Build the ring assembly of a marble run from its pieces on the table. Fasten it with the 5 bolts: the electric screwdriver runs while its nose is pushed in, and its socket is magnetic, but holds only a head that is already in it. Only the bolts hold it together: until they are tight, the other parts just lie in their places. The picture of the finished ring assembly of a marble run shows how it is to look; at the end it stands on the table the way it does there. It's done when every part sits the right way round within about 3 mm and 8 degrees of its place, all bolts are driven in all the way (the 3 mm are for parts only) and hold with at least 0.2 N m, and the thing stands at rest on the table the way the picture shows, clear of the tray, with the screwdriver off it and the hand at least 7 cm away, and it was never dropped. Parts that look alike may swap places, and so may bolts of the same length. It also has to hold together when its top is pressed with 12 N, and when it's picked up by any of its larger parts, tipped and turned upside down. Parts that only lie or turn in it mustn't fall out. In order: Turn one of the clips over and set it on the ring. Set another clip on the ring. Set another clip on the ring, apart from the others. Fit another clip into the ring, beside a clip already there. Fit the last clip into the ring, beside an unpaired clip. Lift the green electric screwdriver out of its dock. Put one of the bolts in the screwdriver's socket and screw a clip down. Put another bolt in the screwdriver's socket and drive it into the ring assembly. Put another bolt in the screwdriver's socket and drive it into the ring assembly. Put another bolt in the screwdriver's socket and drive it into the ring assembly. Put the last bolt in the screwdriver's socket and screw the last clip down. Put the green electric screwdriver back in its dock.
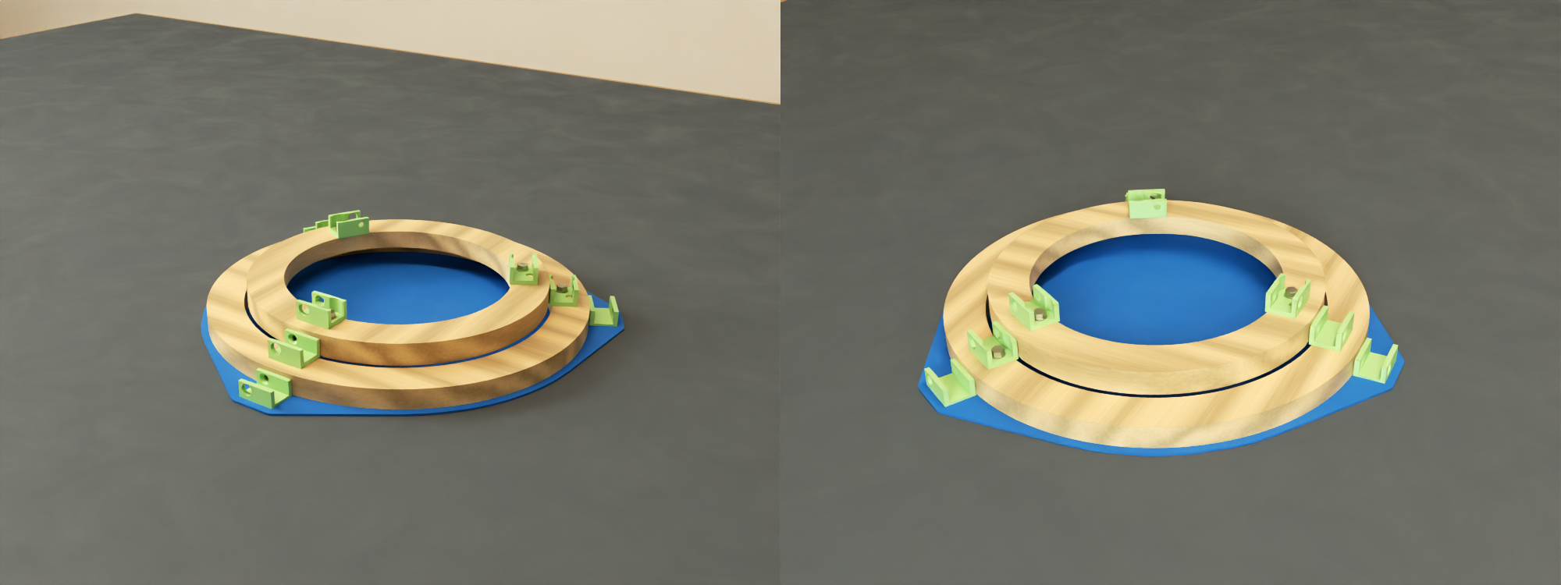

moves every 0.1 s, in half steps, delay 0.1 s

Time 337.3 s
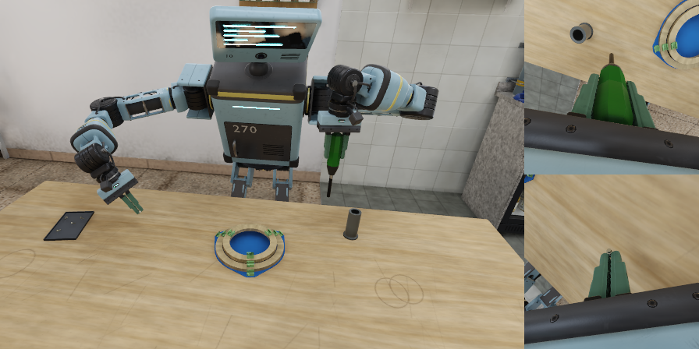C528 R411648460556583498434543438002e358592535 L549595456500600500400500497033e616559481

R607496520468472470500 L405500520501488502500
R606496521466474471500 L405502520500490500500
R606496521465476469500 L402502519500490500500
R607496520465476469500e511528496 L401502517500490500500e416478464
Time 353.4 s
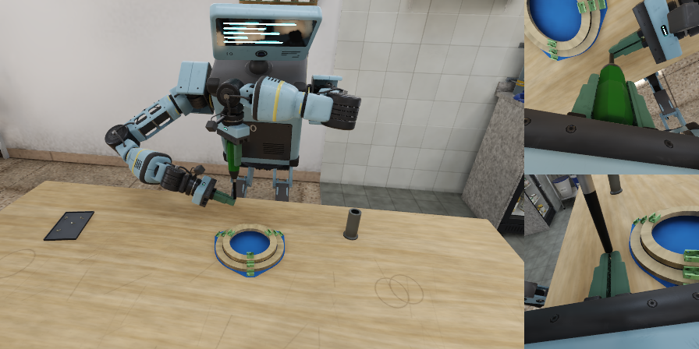C528 R480645471594534489488500401002e371615526 L480608470501600501434500575033e556561461

L500500500499472498500
L500500500500472500500e501490502
L501502502500472500500
L501502502500472500500
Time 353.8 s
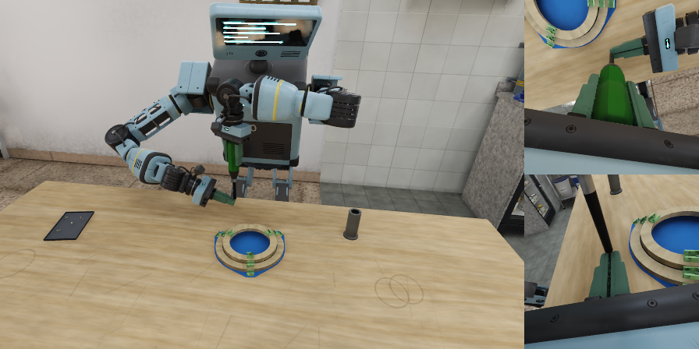C528 R480645471594533489488500401001e371614527 L480608471501600500419501559033e556560461

L500502500500472500500
L500500500500474500500
L500500500500472500500
L500500500500472500500
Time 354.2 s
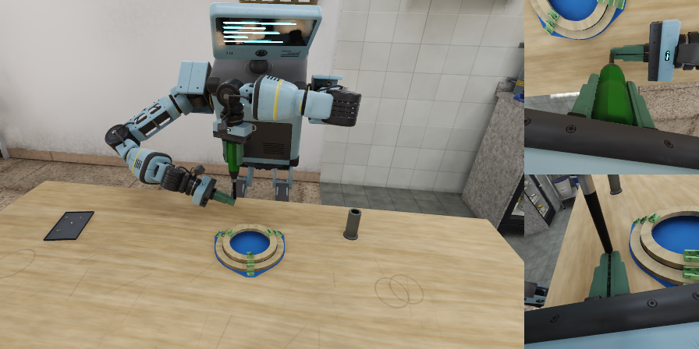C528 R480645471594533489488500401001e371615526 L480608470501600500408501540033e556559461

L500500500500472500500
L500500500500472500500
L501500502500472500500e501490502
Re498508501 L501500502500474500500
